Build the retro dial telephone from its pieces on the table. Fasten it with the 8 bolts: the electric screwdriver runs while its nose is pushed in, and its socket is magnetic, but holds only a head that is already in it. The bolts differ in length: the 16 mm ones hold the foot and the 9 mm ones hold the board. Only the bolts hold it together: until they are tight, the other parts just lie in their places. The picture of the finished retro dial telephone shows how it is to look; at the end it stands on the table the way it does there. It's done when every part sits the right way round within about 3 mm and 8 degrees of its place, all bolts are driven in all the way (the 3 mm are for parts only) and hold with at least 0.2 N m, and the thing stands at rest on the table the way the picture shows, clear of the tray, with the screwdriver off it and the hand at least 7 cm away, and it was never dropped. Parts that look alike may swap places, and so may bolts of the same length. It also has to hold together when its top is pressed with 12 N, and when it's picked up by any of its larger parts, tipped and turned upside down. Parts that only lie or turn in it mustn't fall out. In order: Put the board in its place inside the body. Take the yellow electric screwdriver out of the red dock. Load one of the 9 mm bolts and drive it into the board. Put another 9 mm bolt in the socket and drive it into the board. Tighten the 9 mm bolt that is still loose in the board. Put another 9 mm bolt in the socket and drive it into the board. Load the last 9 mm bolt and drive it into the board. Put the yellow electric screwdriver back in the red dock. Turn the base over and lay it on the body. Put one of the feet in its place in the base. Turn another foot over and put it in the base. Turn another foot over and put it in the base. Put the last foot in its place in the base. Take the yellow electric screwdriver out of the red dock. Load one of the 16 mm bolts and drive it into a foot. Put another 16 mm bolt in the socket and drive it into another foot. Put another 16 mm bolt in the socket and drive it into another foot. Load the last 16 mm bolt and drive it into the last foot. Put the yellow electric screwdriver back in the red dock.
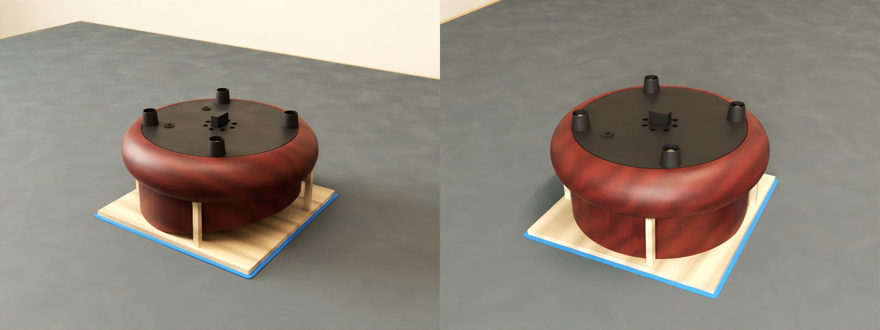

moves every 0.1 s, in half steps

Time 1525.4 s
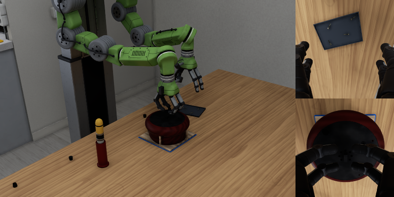C525 R517684618503600504573500432021t519481630i518519631m482519631r482481631e447621651 L543681679500600500428500570126t519574647i518426647m482426647r482574647e489632733

hold
hold
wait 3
R496496498 L496500500t500495500i500504500m500504500r500496500
R492490494 L492502499t500494500i500505500m500505500r500495500
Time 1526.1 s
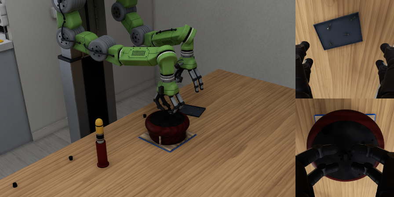C525 R517684617503600504573500432021t519481630i518519631m482519631r482481631e447621651 L543681679500600500428500570126t519573647i518427647m482427647r482573647e489632733

R482484486 L484504497501500498500t500491500i500508500m500508500r500491500
R470478474 L474506495503500497500t500489500i500511500m500510500r500489500
R460476462 L465512491504500495500t500490500i500511500m500510500r500489500
R450480451 L456516487505500494500t500493499i500510499m500510499r500489499
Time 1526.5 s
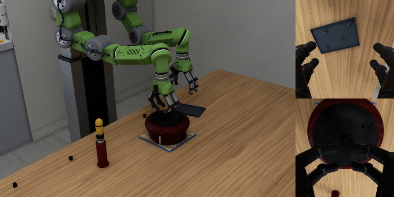C525 R510679610504600504573500432021t519481630i518519631m482519631r482481631e444619650 L537683677503600502428501570102t518559647i518441647m482440647r482559647e487633735

R445490442 L447518485507500494500t500495499i500510499m500509499r500489499
R444500440 L445520486507500494500t500495500i500511500m500510499r500489500
R444506438 L447522485507500494500t500494500i500512498m500511499r500487496
R443516442497500501500 L448522483507500494500t500492500i500513493m500512495r500487492
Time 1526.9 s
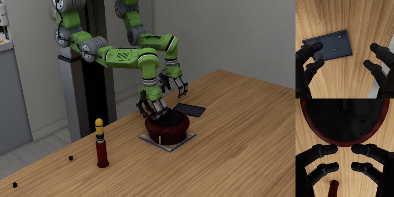C525 R498680597504600504573500432021t519481630i518519631m482519631r482481631e439620646 L525688674508599508428500570082t518552646i518455646m482453646r482544645e484633737

R445524447 L447522485505500494500t500492500i500513488m500513490r500487487
R452530456 L447522487505500494500t500491498i500512486m500514485r500488487
R463528466 L447520487507502494500t500492495i500511491m500512489r500489492
R477524479 L448520483506502496500t500491491i500510495m500510493r500490496
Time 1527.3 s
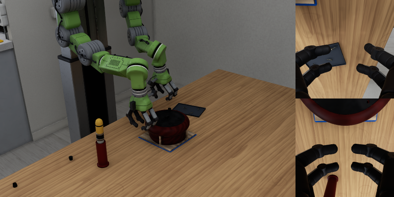C525 R488686588503600504574500432021t519481630i518519631m482519631r482481631e436623644 L514693671514598513429500570055t518541643i518470632m482470632r482529631e483634737

R487516490 L449518482506500496500t500491488i500508498m500508498r500497499
R495506498 L448518483505500494500t500489489i500505499m500504499r500496499
L447518485505500494500t500490493m500503500r500498500
L447520487506500496500t500492497m500502500
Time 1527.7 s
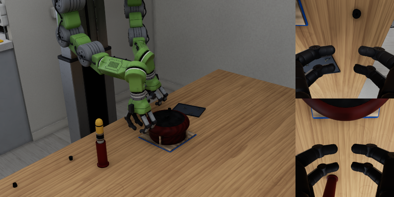C525 R487688587503600503573500432021t519481630i518519631m482519631r482481631e435624643 L502697667518597518429501570036t518528631i518476630m482476630r482524630e483634733

L451518487506500496500t500504502i500502500
L457516488504500495500t500498499i500507498m500507498r500493498
L467512492503500497500t500495497i500512495m500512495r500488495
L480506496t500489494i500514493m500515493r500485493
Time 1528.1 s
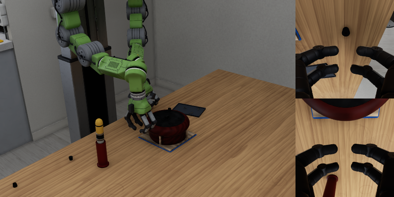C525 R487688587503600503573500432021t519481630i518519631m482519631r482481631e435624643 L494700664522595522429500570024t518524629i518485627m482484627r482516627e482633728

L487502499500500500500t500497500i500495502m500495502r500505502
L495502502
Li500489505r500511505
R499498502
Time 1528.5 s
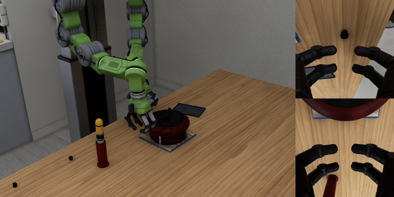C525 R487688587503600503573500432021t519481630i518519631m482519631r482481631e435624643 L493701664522595522429500570029t518523630i518478630m482478630r482522630e481633727

hold
hold
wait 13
L499506502
L499514502t500498500i500501500m500501500r500499500
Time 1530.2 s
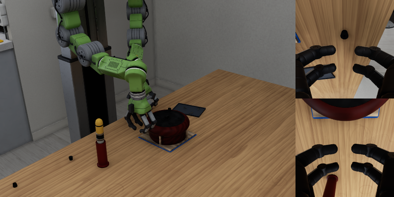C525 R487688587503600503573500432021t519481630i518519631m482519631r482481631e435624643 L493701664522595522429500570030t518523630i518477631m482477631r482523631e481634727

L497526501t500497500i500503499m500503499r500497499e499516497
L498536499t500496499i500505498m500505498r500495498
L500536500t500496499i500506498m500506498r500494498
L498528499t500497499i500505498m500505498r500495498
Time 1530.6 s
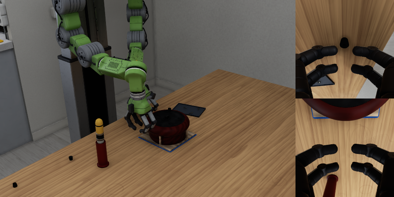C525 R487688587503600503573500432021t519481630i518519631m482519631r482481631e435624643 L493709664522595522429500570022t518519629i518482629m482481629r482519629e481637726

L497522501t500497499i500504499m500504499r500496499
L499514502t500502501i500497502m500497502r500503502
L500506500
hold
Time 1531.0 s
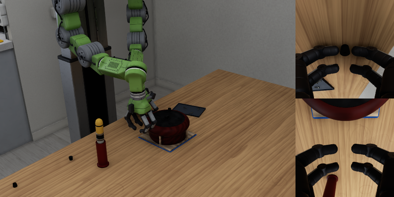C525 R487688587503600503573500432021t519481630i518519631m482519631r482481631e435624643 L493712664522595522429500570021t518519630i518482630m482482630r482518630e481638726

Lt500501501
Lt500498500i500501500m500501500r500499500
Li500502499m500503499r500497499
Lt500495499i500506498m500506498r500494498
Lt500496498i500506497m500506497r500494497
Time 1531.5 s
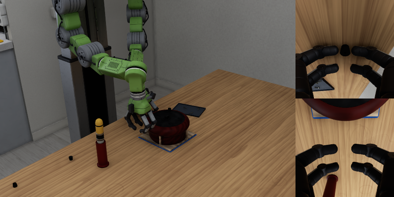C525 R487688587503600503573500432021t519481630i518519631m482519631r482481631e435624643 L493712664522595522429500570019t518517630i518483630m482483630r482517630e481638726

Lt500500501i500500501m500500501r500500501
Lt500501501i500500501m500500501r500500501
Lt500499500i500502500m500502500r500498500
Lt500500501i500499501m500499501r500501501
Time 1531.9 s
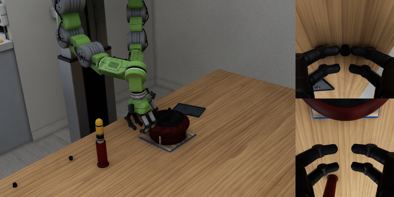C525 R487688587503600503573500432021t519481630i518519631m482519631r482481631e435624643 L493712664522595522429500570015t518516630i518485630m482485630r482515630e481638726

Lt500499500i500500501m500500501r500500501
hold
Lt500499500
Li500501500m500501500r500499500
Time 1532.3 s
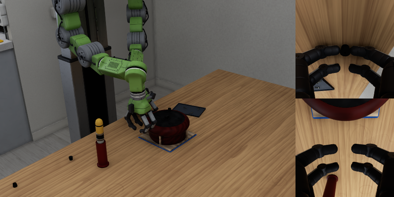C525 R487688587503600503573500432021t519481630i518519631m482519631r482481631e435624643 L493712664522595522429500570015t518515630i518485630m482485630r482515631e481638726

Lt500497499i500504498m500504498r500496498
Lt500496498i500507497m500507497r500493497
Li500506497
Lt500496498
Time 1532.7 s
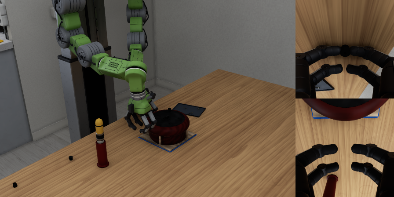C525 R487688587503600503573500432021t519481630i518519631m482519631r482481631e435624643 L493712664522595522429500570011t518514630i518487630m482490628r482510628e481638726

Li500505498r500498499
Li500506498m500502500r500498500
Lt500496499
hold
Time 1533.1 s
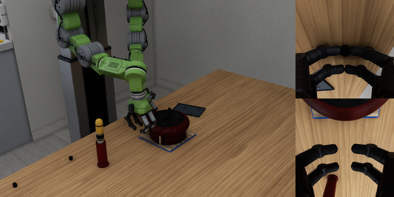C525 R487688587503600503573500432021t519481630i518519631m482519631r482481631e435624643 L493712664522595522429500570011t518513630i518487630m482492628r482508628e481638726

Li500505498m500499500r500501500
Lt500497499i500504499m500498501r500502501
Lt500498499i500503499m500497501
Lr500503501
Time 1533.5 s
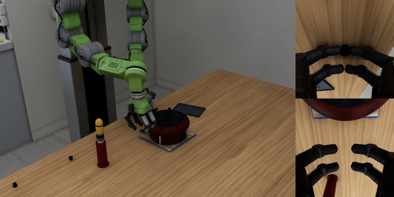C525 R487688587503600503573500432021t519481630i518519631m482519631r482481631e435624643 L493712664522595522429500570011t518513631i518486631m482491629r482509629e481638726

Li500503499m500498501
Lt500499499r500502501
Lt500498499i500503498r500500501
Lt500497499i500504498m500501500r500499500
Li500505497m500502499r500498499
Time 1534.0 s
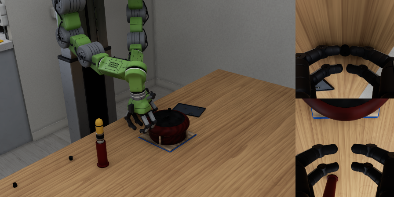C525 R487688587503600503573500432021t519481630i518519631m482519631r482481631e435624643 L493712664522595522429500570012t518514631i518486631m482489629r482511630e481638726

hold
Lt500497498i500505498
hold
hold
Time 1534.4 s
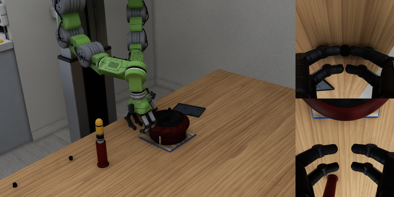C525 R487688587503600503573500432021t519481630i518519631m482519631r482481631e435624643 L493712664522595522429500570011t518513630i518486630m482491629r482509629e481638726

Li500504498
L499494502
L499488502
L503476499497500503500t500498499m500499500
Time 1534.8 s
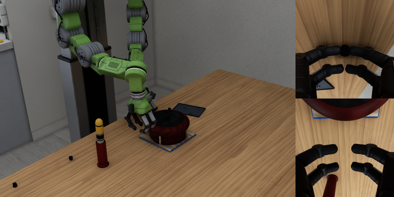C525 R487688587503600503573500432021t519481630i518519631m482519631r482481631e435624643 L493711664522595522429500570011t518513630i518486630m482491628r482509629e481637726

L505464494492500508500
L508452486487500514500
Rt500499500i500501500m500501500r500499500 L512446477479500521500t500497499
R504494506502494495500 L518444469470500528500m500501500
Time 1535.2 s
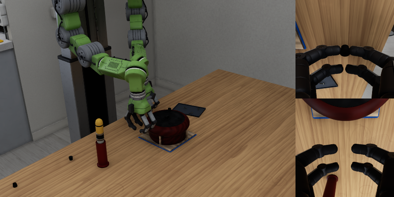C525 R487688587503600503573500432021t519481630i518519631m482519631r482481631e435624643 L495701660511599512429500570011t518514630i518486630m482490629r482509629e482635730

R510490511506488487500 L523446462466500533500i500505498
R519484522508478473500t500499500i500501500m500501500r500499500 L530448458465500535500
R526476529512468459500t500498500i500501500m500501500r500499500 L532450453462500536500i500504498
R536470538513460447500i500501500r500499500 L534452454462500536500m500499500
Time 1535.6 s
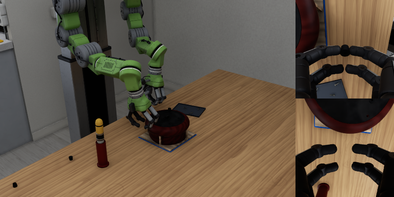C525 R492684591521597512583489445024t519480630i518520631m482520631r482480631e432625645 L500690649485598484429500570011t518513631i518486630m482491628r482509629e485634732

R544464544513454436500i500501500m500501500r500499500 L536452455463498534500t500498499
R545462546508454429500i500501500m500501500r500499500 L537452455463498534500m500499501r500501501
R545462546503456425500t500499500i500501500m500501500r500499500 L540452454462500536500i500503499
R547462547499460423500i500501500m500501500r500498500 L543454458462500536500
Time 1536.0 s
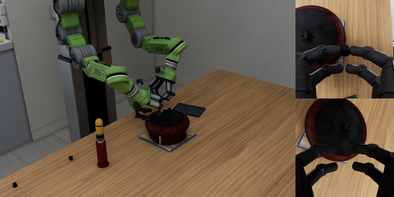C525 R503676601559575531581448473026t519479630i518521631m482521631r482479631e426629648 L508679638460582459428500570011t518514631i518487630m482490629r482510629e490634728

R548462545496466421500i500501500m500501500 L548454462462500536500
R547466547490472419500t500499501i500502500m500502500 L549458469462500536500
R546466549489478416500 L548462476462500536500
R543470546489484423500t500499500i500501500 L546470485466498533500m500499500
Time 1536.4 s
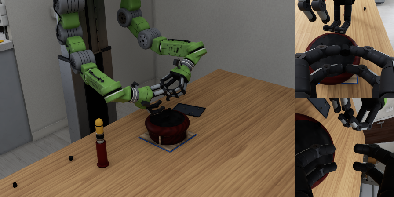C525 R515667612584533544540409493029t519477631i518523631m482523631r482477631e424636651 L518669630441553439429500570011t518514631i518486631m482490629r482510630e500633722

R537476540489490432500 L542480495470498528500
R527482532492494448500 L529492500478500521500
R516488523495498467500 L517500501486500511500
R508492512497500483500 L505502502493498506500m500501500
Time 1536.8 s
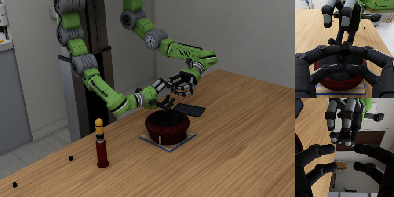C525 R522662619588503547503400501030t519477631i518523631m482523631r482477631e425640651 L525666628434532432428500570011t518514631i518486631m482489629r482510630e507634720

Li500504498r500500499
hold
hold
L500500500
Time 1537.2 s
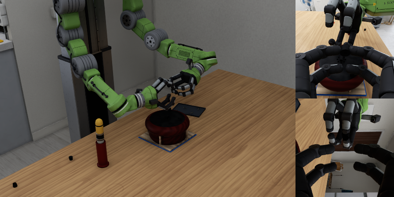C525 R522661619588501547500400501030t519477631i518523631m482523631r482477631e425641651 L525666629434531431428500569011t518514631i518486630m482490629r482510629e507634720

Lm500500499
hold
hold
Lt500497498m500501500r500499500
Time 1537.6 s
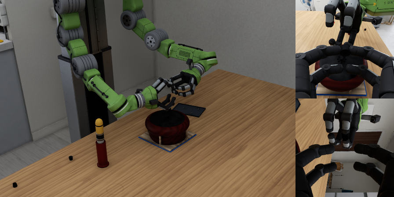C525 R522662619588501547500400501030t519477631i518523631m482523631r482477631e425641651 L525666629434531431428500569011t518514631i518486630m482490628r482510629e507634720

Lt500496498i500505498m500502500r500498500
Li500506498
hold
Lt500497499i500505498m500499500
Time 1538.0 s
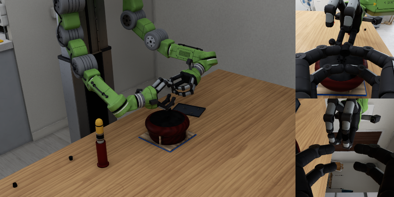C525 R522662619588501547500400501030t519477631i518523631m482523631r482477631e425641651 L525666629434531431428500569011t518513630i518487631m482492628r482508629e507634720

Lt500498499i500504498r500501500
Li500503498m500498501r500502501
Lt500498499i500503499m500498501r500503501
Li500502499
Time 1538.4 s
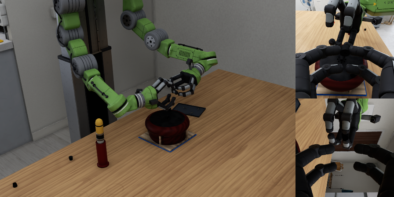C525 R522662619588501547500400501030t519477631i518523631m482523631r482477631e425641651 L525666629434531431428500569011t518513631i518486631m482490629r482510629e507634720

hold
Li500503498
Li500504498r500499500
Li500505498m500501500
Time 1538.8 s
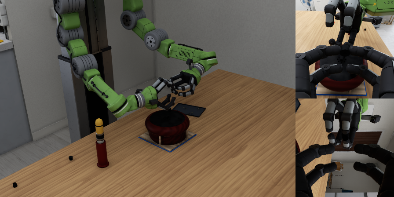C525 R522662619588501547500400501030t519477631i518523631m482523631r482477631e425641651 L525666629434531431428500569011t518513631i518486631m482490629r482510629e507634720

Lt500497499
Lr500499500
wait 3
Lt500498499i500503499m500499500r500501500
hold
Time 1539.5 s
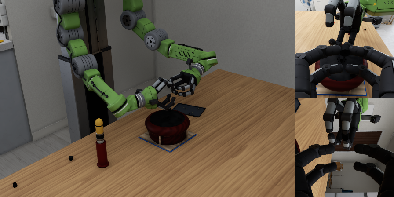C525 R522662619588501547500400501030t519477631i518523631m482523631r482477631e425641651 L525666629434531431428500569011t518513631i518486631m482490629r482510629e507634720

hold
hold
hold
hold
hold
hold
hold
hold
hold
hold
hold
hold
hold
hold
hold
hold
hold
hold
hold
hold
hold
hold
hold
hold
hold
hold
hold
hold
hold
hold
hold
hold
hold
hold
hold
hold
hold
hold
hold
hold
hold
hold
hold
hold
hold
hold
hold
Li500504498
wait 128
R504498506
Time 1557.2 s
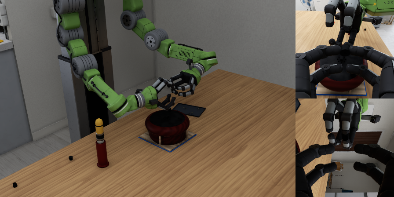C525 R522662619588501547500400501030t519477631i518523631m482523631r482477631e425641651 L525666629434531431428500569011t518513631i518486631m482490629r482510629e507634720

R510498511500498500500t500501500i500499500m500499500r500501500
R518498519t500503499i500496498m500496498r500504498
R524498524t500504499i500494498m500494498r500506498
R523498523t500504498i500494497m500493497r500506497
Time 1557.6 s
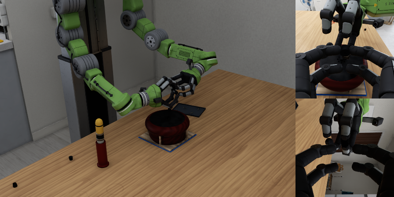C525 R527661623588501548500400501023t519480630i518519629m482519630r482481629e426641652 L525666629434531431428500569011t518513631i518486631m482490629r482510629e507634720

R518498519498498499500t500503499i500495498r500505498
R511498514t500503499i500496499m500496499
R507498510500500500500t500498502i500503503m500503503r500496503
Ri500504503m500504503
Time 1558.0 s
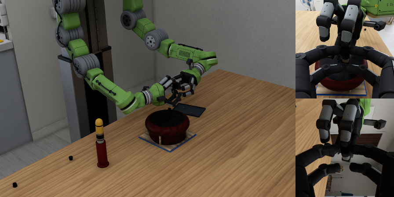C525 R530661626587501549500400501019t519482630i518517629m482517630r482483629e427641653 L525666629434531431428500569011t518513631i518486631m482490629r482510629e507634720

Rm500504502
hold
Rt500502500i500499500m500499500r500502500
hold
Rr500501499
Rt500503498i500496498m500496498r500504498
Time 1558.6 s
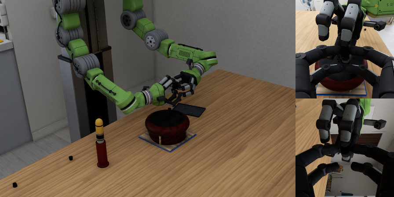C525 R529661626587501548500400501020t519482631i518518631m482518631r482482631e427641653 L525666629434531431428500569011t518513631i518486631m482490629r482510629e507634720

Rt500504498i500494497m500494497r500506497
Rm500494497
Ri500497499m500497499r500503499
Rt500502500i500497500m500498500r500502500
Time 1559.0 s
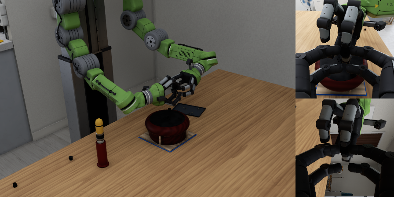C525 R529661626587501548500400501012t519485629i518514628m482513628r482487628e427641653 L525666629434531431428500569011t518513631i518486631m482490629r482510629e507634720

Rt500503500m500498500r500502500
Ri500496499m500497500r500503500
Rt500503499i500495498
R499498502t500503499i500494498m500497500r500503500
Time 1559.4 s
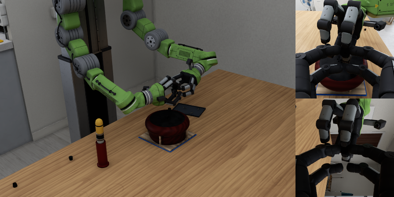C525 R529661626587501549500400501010t519487629i518513629m482510628r482490628e427641653 L525666629434531431428500569011t518513631i518486631m482490629r482510629e507634720

Rt500504499
hold
Rt500503499i500495498
Rt499502500i500496499m500501501r500498501 Lm500501500r500499500
